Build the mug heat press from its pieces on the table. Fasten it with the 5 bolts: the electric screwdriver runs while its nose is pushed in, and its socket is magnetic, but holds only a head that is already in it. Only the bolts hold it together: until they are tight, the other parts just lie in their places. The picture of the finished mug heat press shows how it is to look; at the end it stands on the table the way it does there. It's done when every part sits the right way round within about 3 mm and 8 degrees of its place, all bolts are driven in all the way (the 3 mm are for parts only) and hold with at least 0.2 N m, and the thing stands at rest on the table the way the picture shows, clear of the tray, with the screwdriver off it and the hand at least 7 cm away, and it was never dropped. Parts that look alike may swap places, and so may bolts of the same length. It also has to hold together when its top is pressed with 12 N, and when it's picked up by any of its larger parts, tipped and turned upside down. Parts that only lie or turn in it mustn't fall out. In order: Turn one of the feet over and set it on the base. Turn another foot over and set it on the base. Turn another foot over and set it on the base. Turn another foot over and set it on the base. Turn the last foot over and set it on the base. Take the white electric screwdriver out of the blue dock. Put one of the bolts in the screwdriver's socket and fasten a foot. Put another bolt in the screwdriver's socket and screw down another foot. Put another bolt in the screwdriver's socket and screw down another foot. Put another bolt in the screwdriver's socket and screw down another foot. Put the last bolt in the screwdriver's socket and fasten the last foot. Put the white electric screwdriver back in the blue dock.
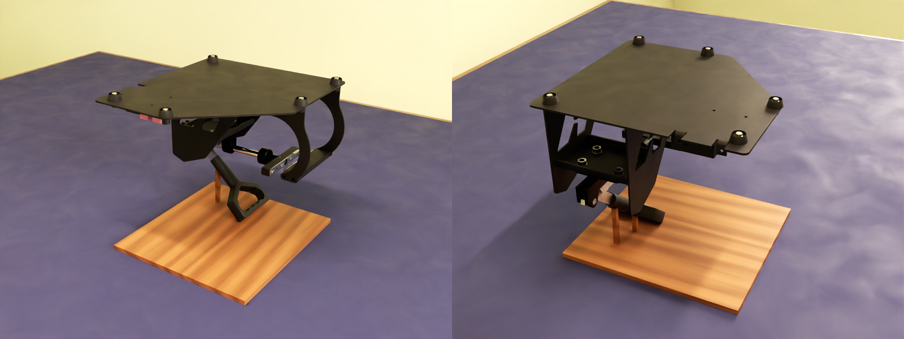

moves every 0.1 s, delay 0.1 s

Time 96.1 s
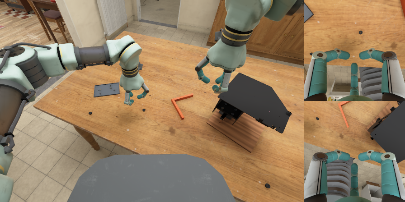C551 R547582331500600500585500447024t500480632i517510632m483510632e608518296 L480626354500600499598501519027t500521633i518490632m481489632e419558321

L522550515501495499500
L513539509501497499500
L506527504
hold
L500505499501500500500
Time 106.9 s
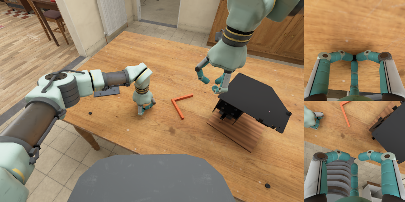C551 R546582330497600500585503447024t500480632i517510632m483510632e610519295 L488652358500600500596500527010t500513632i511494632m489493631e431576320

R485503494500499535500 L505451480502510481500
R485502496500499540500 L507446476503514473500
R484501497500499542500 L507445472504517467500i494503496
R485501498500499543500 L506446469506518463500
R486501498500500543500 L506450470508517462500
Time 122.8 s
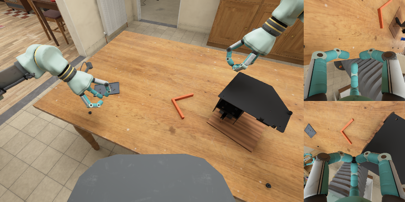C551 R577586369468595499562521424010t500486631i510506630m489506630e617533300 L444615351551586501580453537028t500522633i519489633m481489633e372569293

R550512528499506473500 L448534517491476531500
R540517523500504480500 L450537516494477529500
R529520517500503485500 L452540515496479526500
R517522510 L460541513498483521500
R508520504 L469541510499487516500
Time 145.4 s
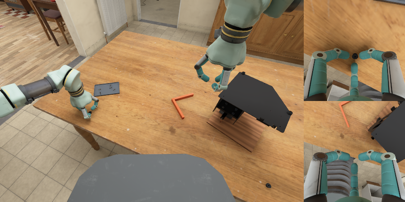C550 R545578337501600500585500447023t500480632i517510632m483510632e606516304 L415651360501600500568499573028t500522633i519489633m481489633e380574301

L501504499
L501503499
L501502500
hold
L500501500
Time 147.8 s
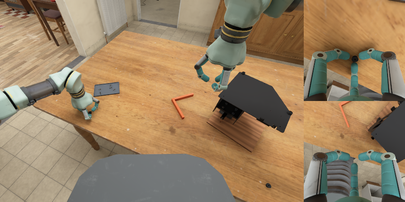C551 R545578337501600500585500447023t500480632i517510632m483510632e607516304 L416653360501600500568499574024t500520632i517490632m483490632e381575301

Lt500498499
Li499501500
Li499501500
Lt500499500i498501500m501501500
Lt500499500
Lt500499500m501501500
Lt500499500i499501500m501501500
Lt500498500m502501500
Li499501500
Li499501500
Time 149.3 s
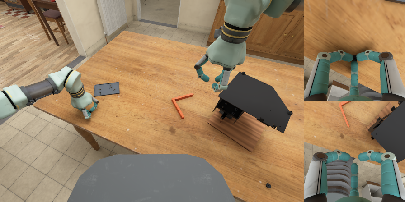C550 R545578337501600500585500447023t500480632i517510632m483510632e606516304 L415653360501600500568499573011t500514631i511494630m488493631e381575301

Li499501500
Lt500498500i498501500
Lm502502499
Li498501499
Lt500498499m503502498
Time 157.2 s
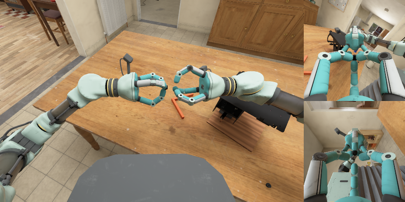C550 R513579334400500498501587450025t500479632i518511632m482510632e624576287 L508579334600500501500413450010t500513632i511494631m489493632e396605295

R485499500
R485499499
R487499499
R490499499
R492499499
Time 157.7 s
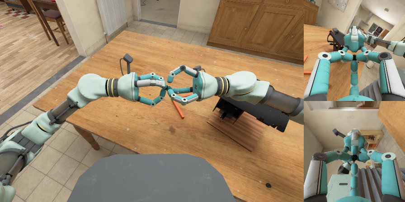C550 R508579334400500498501587450025t500479632i518511632m482510632e622578290 L508579334600500501500413450010t500513632i511494631m489493632e396605295

R493499499
R494499499
hold
hold
hold
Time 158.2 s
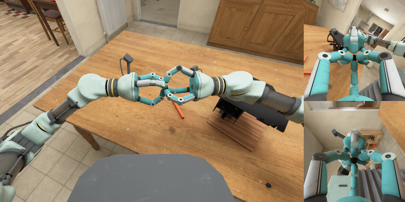C550 R506579334400500498501587450025t500479632i518511632m482510632e620578292 L508579334600500501500413450010t500513632i511494631m489493632e396605295

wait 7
Rt500501500i500499500
Rt500502499i498499499m502499499
R498499498t500504498i495497497m505497497
Rt500504498i494496497m506496497
R497499498t500504498i494497497m506496497
R497499498t500503499i497498499m503498499
R496498498i497499499m503498499
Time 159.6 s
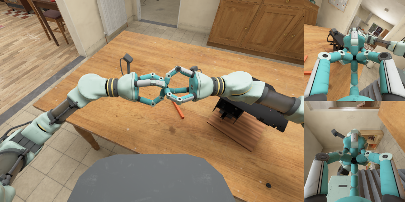C550 R505579334400500498501587450013t500485630i512507629m488507630e620578292 L508579334600500501500413450010t500513632i511494631m489493632e396605295

Rt500502500
Rt500503500i496498499m504498499
Lm507503496
Rt500503499
Ri496498498m504497498
R497499498
Rt500503499m505497498
Ri495498498
Li494502497
R497499498
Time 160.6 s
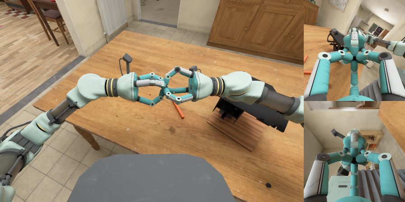C550 R505579334400500499501587450011t500486631i511506630m489506630e620578292 L507579334600500501500413450010t500513632i511494631m489493631e396605294

hold
hold
Rm505498497
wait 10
Lm506502496
Lt500498498i497501498m503501498
Lt500501500i500500501m500500501
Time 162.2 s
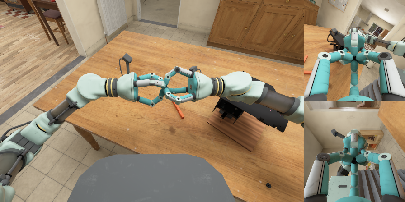C550 R505579334400500499501587450010t500486631i511506630m489507630e620578292 L507579334600500501500413450010t500513632i511493631m489493631e396605294

Lt500502500i501499500m499499500
Lt500501500i501500500m500500501
Lt500502500i502499500m498499500
Lt500504501i504498501m496497501
Lt500507501i506496501m493496501
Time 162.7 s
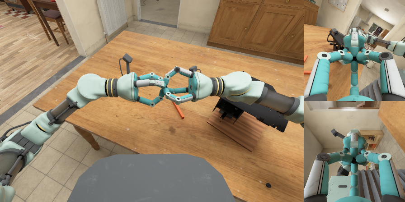C550 R505579334400500499501587450010t500486631i511506630m489506630e620578292 L507579334600500501500413450012t500515631i512493631m488493631e396605294

Lt500506501i507496502m493495502
Ri496499498 Lt500503500i504498501m494496502
Lt500500501i501499501m498499501
Lt500499500m501501500
Li499500500
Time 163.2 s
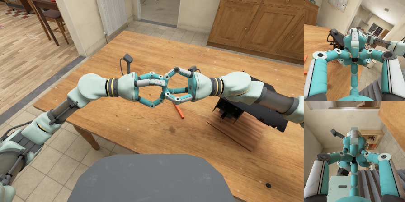C550 R504579334400500498501587450010t500486631i511507630m489507630e619579292 L508579334600500501500413450025t500520633i518489633m482489632e396605295

Rt500503498 Lm501501500
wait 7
Rm504497498
Ri497498498
hold
hold
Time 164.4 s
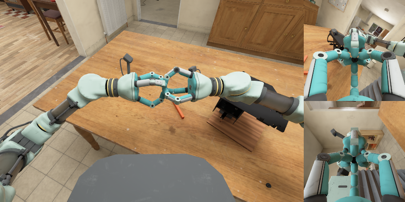C550 R504579334400500498501587450010t500486631i511507630m489506631e619579292 L508579334600500501500413450024t500520632i517490633m482490632e396605295

hold
hold
Rm504498497
hold
hold
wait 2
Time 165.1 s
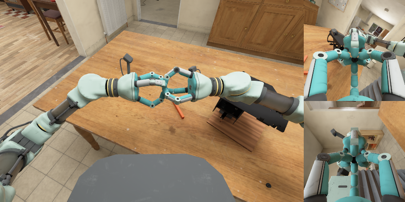C550 R504579334400500498501587450010t500486631i511506630m489507631e619579292 L508579334600500501500413450024t500520632i517490633m482490632e396605295

hold
Rm504497497
hold
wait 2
R500499499
R502499499 L499497498
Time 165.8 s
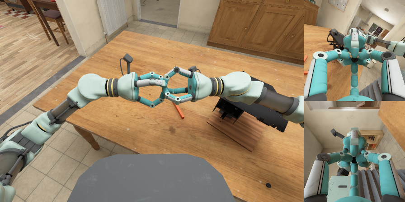C550 R504579334400500498501587450010t500486631i511506630m489506631e619579292 L508579334600500501500413450024t500520632i517490633m482490632e396605295

R505499499 L497496497
R510499499i497498499 L491496497
R515498499 L484496497500500501500
R523498500499500498500 L474498498499500504500
R531499503499500496500i496498498e514483487 L466498498498500510500
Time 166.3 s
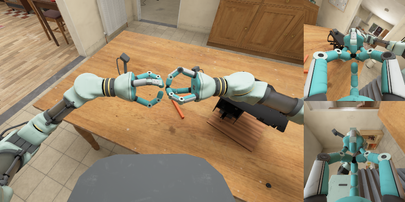C550 R508579334400500498501587450010t500486631i511506631m489506631e621578291 L504578334600500501501413450024t500520632i517490633m482490632e394605294

R542500506497500491500m504498497 L456498498495500521500
R552500509495500486500 L449496498492499533500
R561501512493501480500 L445495500489497544500
R566501515492502476500 L444494502488495551500
R567500518491503472500 L445494504488492555500
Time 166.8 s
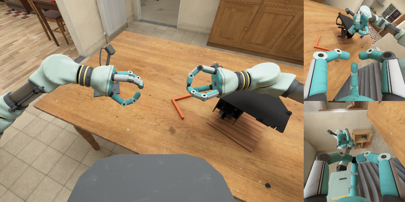C550 R527581338402517498515582445010t500486631i511506631m489507630e629568284 L486580333593538500535416459024t500520632i517490633m482490632e379585294

R567500520490504469500i496498497 L446494504489490556500
R566500522489505466500 L445493502490488557500
R567501522489506464500 L444492501492487556500
R567500521489508463500 L442491500494487553500
R567500519490509463500 L444491500497488546500
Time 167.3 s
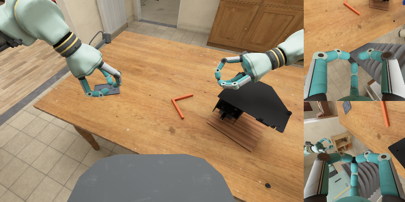C550 R555584347419558499544560432010t500487631i511506630m489506630e631554282 L462580335539592500590462478024t500520632i517490633m482490632e378549303

R567500520491510463500 L454493499498492534500
R566501521493510463500e487467519 L468495499499495522500
R564502522494511463500 L482498499
R563503522495511464500m503498498
R562505520496511467500 L497500500500500502500
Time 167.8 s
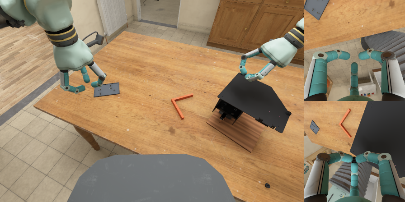C550 R584586356457590500554526420009t500487631i511506630m489506630e628542287 L446579335502600500599498488024t500520632i517490633m482490632e382531305

R561507518497510470500 L499499499
R558510516499508474500
R552513514499506478500
R541517511500504483500
R529520507500503488500
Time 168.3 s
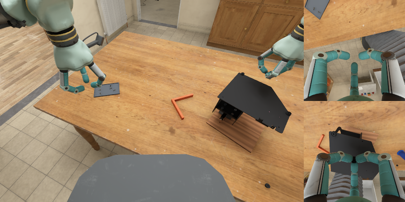C551 R612593356492600499547503412009t500487631i511506630m489506630e625538286 L448581330500600500599500488024t500520632i517490633m482490632e384533300

R516520503
R507517500
R501512499
R499507499
hold
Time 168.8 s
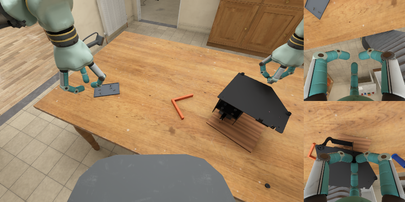C551 R618600357500600499545499411009t500487631i511506630m489506630e625540287 L448581330500600500599500487024t500520632i517490633m482490632e384533300

hold
hold
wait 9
Rm503498499
hold
Rt500503498
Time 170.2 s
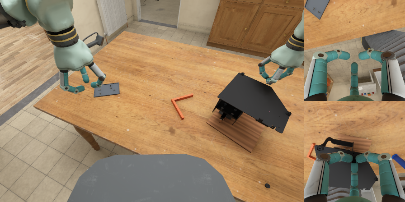C551 R618601358500600500546499411009t500487631i511506630m489506630e625541287 L448581330500600500599500487024t500520632i517490633m482490632e384533300

Rm504498498
hold
hold
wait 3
Rm504498497
hold
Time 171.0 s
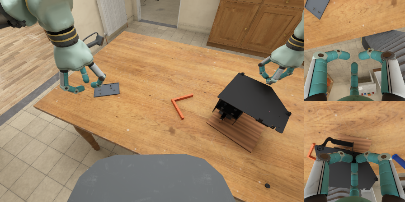C551 R618601358500600500546499411009t500487631i511506630m489506631e625541287 L448581330500600500599500487024t500520632i517490633m482490632e384533300

hold
hold
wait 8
R499499499i496497497
R499502499
R499504499
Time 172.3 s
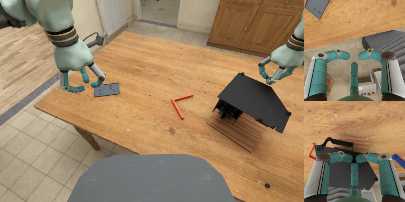C551 R618601358500600500546499411009t500487631i511506630m490506631e625541287 L448581330500600500599500487024t500520632i517490633m482490632e384533300

R498505499
R498505499
R498504499i496498498
R498504499
R498504498
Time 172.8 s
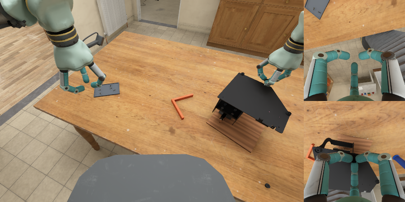C551 R618604358501600500546499411009t500487631i511506630m490507631e625542287 L448581330500600500599500487024t500520632i517490633m482490632e384533300

R498505498
R498505498
R499505499
R499503499
Rm503497497
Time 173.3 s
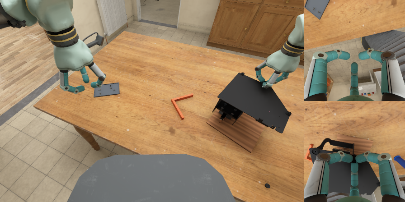C551 R617607358500600499546499411009t500487631i511506630m490507631e625543287 L448581330500600500599500487024t500520632i517490633m482490632e384533300

R499500498
R499500498
R499501498
R499501499
R499501499
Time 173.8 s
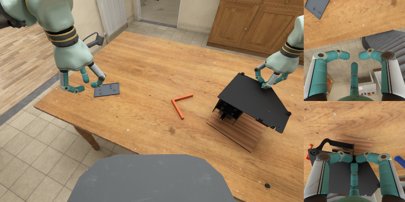C551 R617608358500600500546499411009t500487631i510506630m489506630e625544287 L448581330500600500599500487024t500520632i517490633m482490632e384533300

hold
R499500500
R499501500m504498498
hold
R499498499t500502499i496497497
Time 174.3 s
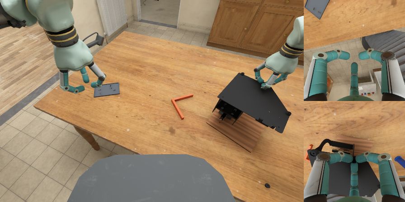C550 R615606365500600500546500411009t500487630i510506630m489506630e623542294 L446579335500600500599500488024t500520632i517490633m482490632e383530305

hold
hold
hold
hold
hold
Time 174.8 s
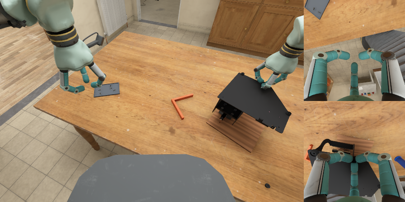C551 R617608358500600500546499411009t500487630i510506630m489506631e625544288 L448581330500600499599500487024t500520632i517490633m482490632e385533300

R499499499
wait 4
R500499499
R501499498
hold
R501500498t500502499i497498498m503498498
Rt500501500i499500500m501500500
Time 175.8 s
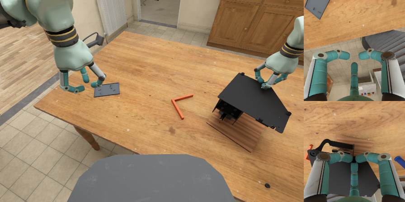C550 R615606364500600500546499411009t500487631i511506630m489506631e623542294 L446579335500600500599500488024t500520632i517490633m482490632e383530305

Rt500499500i501500500m499501500
Rt500497500i502501500m498501500
R500499498t500499500i500500499m499500500
Rt500498500i501501499m499501500
R500498498t500496501i503502500m497502501
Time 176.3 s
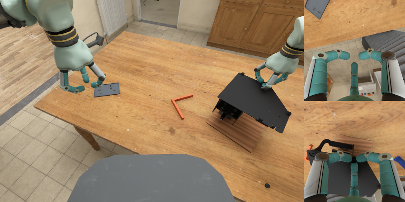C550 R616606364500600500546499411012t500485630i512507630m488507630e623542294 L446579335500600500599500488024t500520632i517490633m482490632e383530305

Rm496503501
Rt500496501
R499498499m497502500
hold
hold
Rm501500500
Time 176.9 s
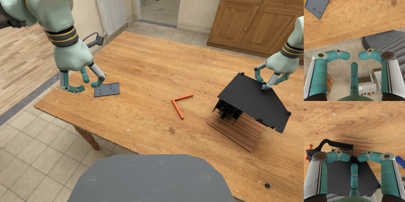C550 R616606364500600500546499411021t500481631i515509631m484510631e623542294 L446579335500600500599500488024t500520632i517490633m482490632e383530305

Rm501499500
Rt500501500
Rm501499500
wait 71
R499498498
R499496498
R499493498
R499488499t500500501i501500501m499501501
R494483497t500499501i501501501m498501501
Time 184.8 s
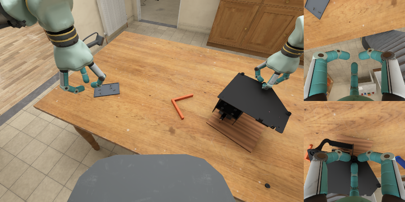C551 R618607357500600500546499411019t500481631i515509631m485509631e625544287 L448581330500600500599500487024t500520632i517490633m482490632e384533300

R488478495500499500500t500499501i502501501m498501501
R477475491500497500500t500499501i502501501m498501501
R467475486500495500500
R455476482500492500500
R445480479500489500500
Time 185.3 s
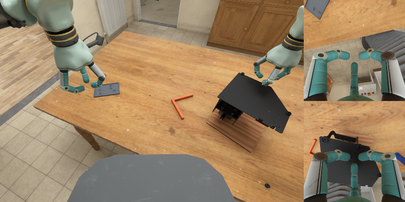C551 R610599355500600500549500413023t500480632i517510632m483510632e625540286 L448581330500600499599500487024t500520632i517490633m482490632e384533300

R440481476500487500500m500500501
R439481475500486500500
R440481474500485500500
R441482475500484500500
R440482475500484500500
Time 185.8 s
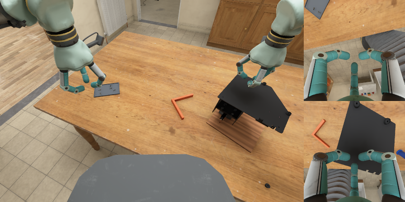C550 R585589352501600501565500424024t500480632i517510632m483510633e623534293 L446579335500600499599500488024t500520632i517490633m482490632e383530305

R439483475499484500500
R438482474499485501500
R438482474499485501500
R441482475500487501500
R446484478500489500500
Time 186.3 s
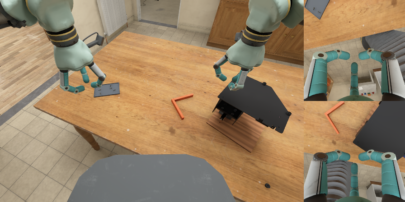C550 R560582343501600500580500440024t500480632i517510632m483510633e617529299 L446579335500600499599500488024t500520632i517490633m482490632e383530305

R458488482500493500500
R470492487500495500500
R482496492
hold
hold
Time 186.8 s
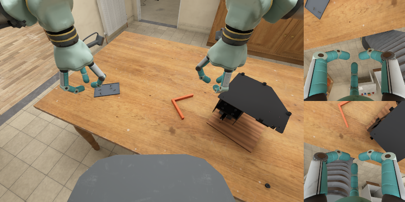C550 R545579337501600501585499447024t500480632i517510632m483510633e608525306 L446579335500600500599500488024t500520632i517490633m482490632e383530305

hold
hold
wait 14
B500500496
B500500488
B500500477
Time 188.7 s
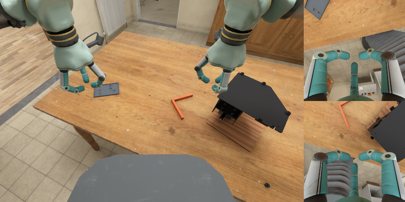C550 R545579337501600501585500447024t500480632i517510632m483510633e608525306 L446579335500600500599499488024t500520632i517490633m482490632e383530305

B500500465
B500500454
B500500445
B500500438
B500500431
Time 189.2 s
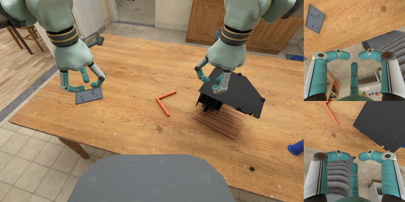C551 R551580330501600501583500444024t500480632i517510632m483510633e611527300 L452580331500600499599499485024t500520632i517490633m482490632e387532301

B500500425
B500500421
B500499419
B500499419
B500500421
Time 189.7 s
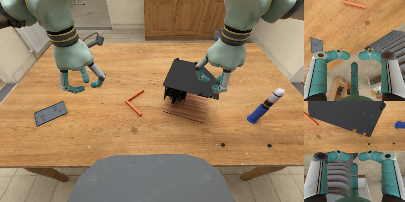C551 R552579331501600501583500444024t500480632i517510632m483510633e612526302 L453579333500600499599499485024t500520632i517490633m482490632e387531301

B500500424
B500500428
B500500435
B500500443
B500500452
